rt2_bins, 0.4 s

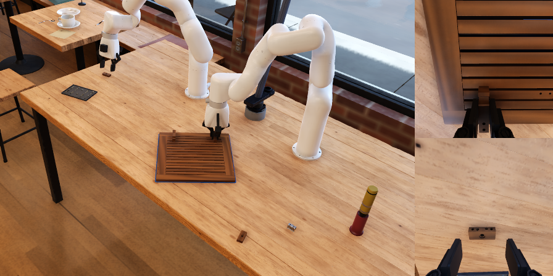R 277 -784 54, 25 7 -97, -26 97 0, 61. L 293 1 42, 0 0 -100, 71 -70 1, 15. Camera 1456 942 1137, -61 -52 -60, -68 73 6

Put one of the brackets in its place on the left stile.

0 132 127 114 128 128 130 80 128 128 129 128 128 128 165
